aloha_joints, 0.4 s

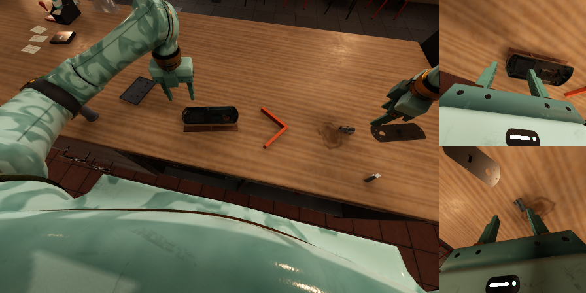R joints 70 62 -55 99 101 -115 5, 542 -411 137, 20 -16 -97, -87 43 -25, 59. L joints 66 42 -51 109 125 -142 -55, 481 222 127, -1 -1 -100, 25 -97 1, 63. Torso joints 255. Base. Camera 160 13 506, 40 9 -91, 23 -97 0
[1.154, 0.732, -0.893, 1.911, 2.185, -2.470, -0.968, 0.58, 1.227, 1.075, -0.961, 1.728, 1.767, -2.014, 0.092, 0.54, 0.255, 0.000, 0.000, 0.000]

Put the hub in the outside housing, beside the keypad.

[1.167, 0.773, -0.847, 1.844, 2.212, -2.492, -1.058, 0.58, 1.200, 0.971, -0.948, 1.525, 1.866, -2.021, -0.337, 0.44, 0.255, 0.000, 0.000, 0.000]
